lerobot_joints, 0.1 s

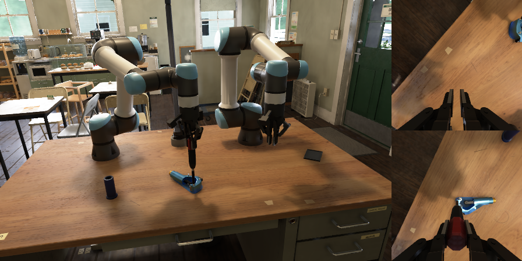R joints 31 19 84 103 90 91, 521 16 237, 1 0 -100, -87 -50 -1, 27. L joints -5 1 106 107 90 -52, 554 334 231, 1 0 -100, -72 -69 -1, 12. Camera 1472 -83 659, -92 12 -37, 14 99 -4
{"right_j1.pos": 31.2, "right_j2.pos": 19.0, "right_j3.pos": 84.1, "right_j4.pos": 103.1, "right_j5.pos": 90.0, "right_j6.pos": 91.1, "right_grip.pos": 32, "left_j1.pos": -5.5, "left_j2.pos": 1.1, "left_j3.pos": 106.3, "left_j4.pos": 107.3, "left_j5.pos": 89.9, "left_j6.pos": -51.8, "left_grip.pos": 14}

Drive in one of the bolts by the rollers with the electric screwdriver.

{"right_j1.pos": 31.1, "right_j2.pos": 19.0, "right_j3.pos": 84.0, "right_j4.pos": 103.0, "right_j5.pos": 90.0, "right_j6.pos": 91.1, "right_grip.pos": 0, "left_j1.pos": -5.5, "left_j2.pos": 1.1, "left_j3.pos": 106.3, "left_j4.pos": 107.4, "left_j5.pos": 90.0, "left_j6.pos": -51.8, "left_grip.pos": 14}
